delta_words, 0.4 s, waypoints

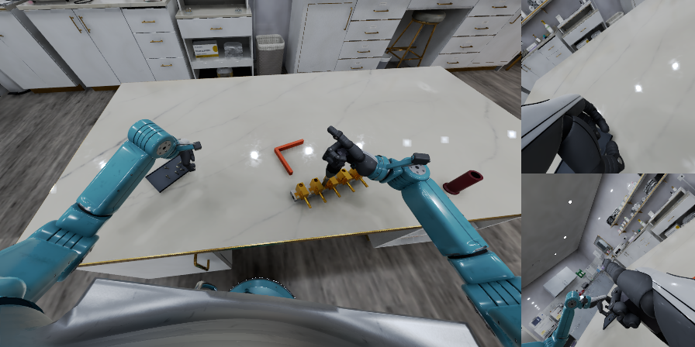R 149 331 264, -91 -7 -41, -41 -3 91, 0, tips 65 96 79, 22 32 67, 5 29 65. L -235 484 373, 13 99 -10, 28 -13 -95, 8, tips 18 -30 106, 18 -64 108, 6 -43 74. Base. Camera 532, 0 82 57, 100 0 0

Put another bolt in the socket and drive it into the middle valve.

R up 1 tipaway 0t499500500i500504493m500506491 L left 54 down 16 away 18 tipaway 2 ccw 28 tipleft 6 open 1t500500500i500501500m500500500 B500500500
